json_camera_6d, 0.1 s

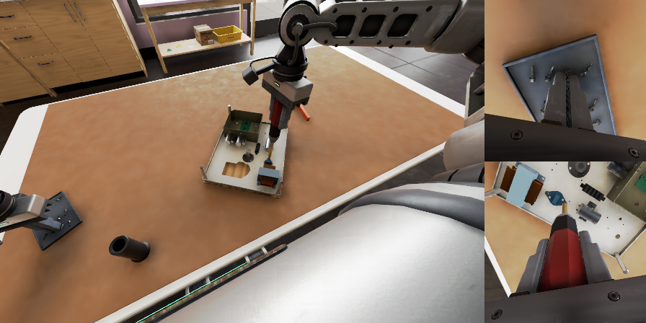R 95 -111 450, 1 59 81, -50 -70 52, 31. L -516 177 456, 0 59 81, -94 27 -20, 2. Base. Head -25 54. Camera 1248, 0 -59 -81
{"right": {"position": [0.095, -0.111, 0.450], "rotation": [-0.865, 0.407, -0.293, -0.501, -0.695, 0.515], "gripper": 0.031}, "left": {"position": [-0.516, 0.177, 0.456], "rotation": [0.339, 0.759, -0.556, -0.941, 0.274, -0.200], "gripper": 0.002}, "base": [0.000, 0.000, 0.000], "head": [-0.437, 0.944]}

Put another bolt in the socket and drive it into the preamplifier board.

{"right": {"position": [0.096, -0.109, 0.452], "rotation": [-0.865, 0.404, -0.297, -0.501, -0.691, 0.521], "gripper": 0.000}, "left": {"position": [-0.516, 0.176, 0.456], "rotation": [0.340, 0.760, -0.555, -0.941, 0.274, -0.201], "gripper": 0.000}, "base": [0.000, 0.000, 0.000], "head": [-0.435, 0.944]}
